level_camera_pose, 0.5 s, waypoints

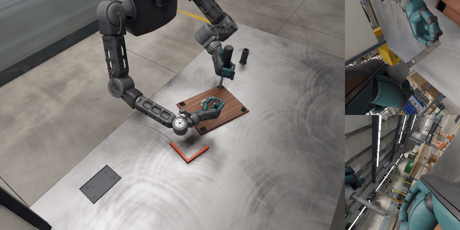R 209 803 788, 42 -24 88, 90 -2 -44, 0, tips 17 40 105, 20 50 108, 6 45 66, -10 42 59. L 276 661 783, 91 25 -33, 40 -33 86, 0, tips 36 -64 102, 19 -35 73, 5 -34 72, -9 -30 68. Base. Camera 962, 0 76 65, 100 0 0
R552701447542476588590498456000t500500500i500500500m500500500r500500500 L569665446591525467540467586000t500500500i500500500m500500500r500500500 B500500500

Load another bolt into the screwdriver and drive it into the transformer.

R533704431544499590590499456000t500497501i499506500m500499506r500498507 L568671450589526461546467583000t498489494i502492480m500491481r500488480
